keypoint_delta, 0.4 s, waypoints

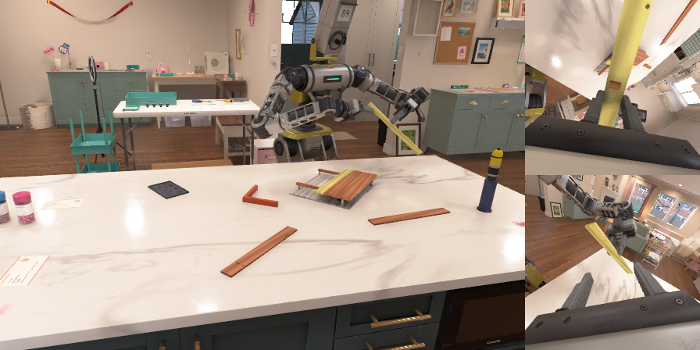R 424 292 1561, 82 25 52, 56 -54 -62, 72. L 573 340 1644, -71 52 -46, 10 -58 -81, 31. Base. Camera 559, 1 34 94, 100 -2 0

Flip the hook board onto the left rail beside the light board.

R521505514521456503490428507 L456494484481397496463396466 B500500500
